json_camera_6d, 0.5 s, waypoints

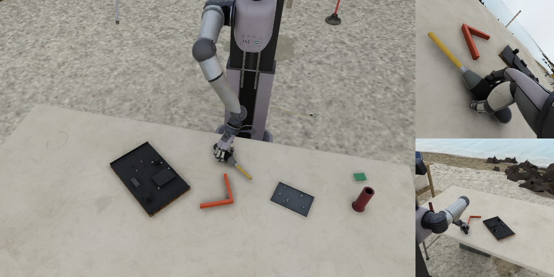R 84 79 1401, 10 72 69, -72 54 -45, 45, tips 13 11 105, 18 68 105, 3 69 105, -11 69 102. Base. Camera 1125, -1 -65 -76
{"arm": {"position": [0.084, 0.079, 1.401], "rotation": [0.692, 0.447, -0.567, -0.715, 0.535, -0.450], "gripper": 0.045, "thumb": [0.013, 0.011, 0.105], "index": [0.018, 0.068, 0.105], "middle": [0.003, 0.069, 0.105], "ring": [-0.011, 0.069, 0.102]}, "base": [0.000, 0.000, 0.000]}

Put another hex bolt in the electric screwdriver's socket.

{"arm": {"position": [0.082, 0.051, 1.367], "rotation": [0.723, 0.498, -0.478, -0.690, 0.552, -0.468], "gripper": 0.060, "thumb": [0.013, 0.003, 0.105], "index": [0.018, 0.076, 0.105], "middle": [0.003, 0.077, 0.105], "ring": [-0.011, 0.076, 0.102]}, "base": [0.000, 0.000, 0.000]}
